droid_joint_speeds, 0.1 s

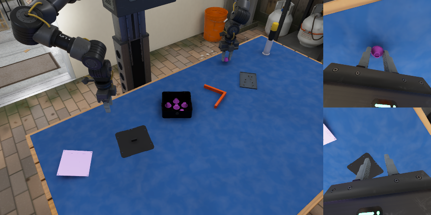R joints 78 60 -109 112 -65 -16 87, 400 -399 131, 0 0 -100, -80 59 0, 38. L joints 62 64 -112 107 -46 -24 101, 328 437 32, 0 0 -100, 42 91 0, 32. Torso joints 846. Base. Camera 1181 -625 873, -60 39 -70, 56 83 -2

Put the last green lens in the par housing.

[0.00, 0.00, 0.00, -0.01, 0.00, 0.00, 0.00, 0.65, 0.16, 0.13, 0.07, 0.23, -0.25, 0.01, 0.14, 1.00, 0.000, 0.000, 0.000, 0.00]
